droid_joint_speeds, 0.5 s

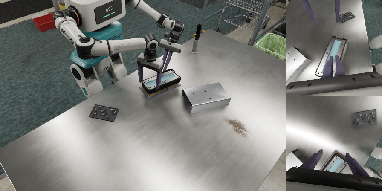R joints 90 20 -91 77 -89 89 -43, 528 -87 913, 0 0 -100, -99 -17 0, 96. L joints 43 35 -38 101 75 -87 -37, 486 101 884, 9 -53 -84, -99 -15 -1, 10. Torso joints 351. Base. Camera 1112 -827 1745, -46 54 -70, 76 65 1

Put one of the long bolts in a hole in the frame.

[0.00, 0.16, 0.00, 0.14, -0.01, 0.00, 0.09, 0.25, 0.08, -0.13, -0.07, -0.10, -0.02, -0.02, -0.05, 0.92, 0.000, 0.000, 0.000, 0.158]
